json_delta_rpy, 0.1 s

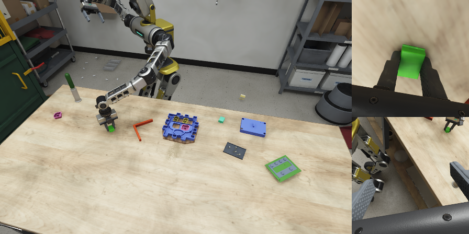R 293 -285 434, 1 77 -64, 89 28 35, 110. L 566 323 19, 1 1 -100, -100 8 -1, 30. Base. Camera 769 1258 983, -43 -56 -71, -79 61 0

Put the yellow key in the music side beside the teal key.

{"right": {"position": {"x": 3.8, "y": 9.0, "z": -0.3}, "rotation": {"roll": 4.4, "pitch": 6.0, "yaw": -1.4}}, "left": {"position": {"x": -0.1, "y": 0.1, "z": 0.3}, "grip": 0.01}}
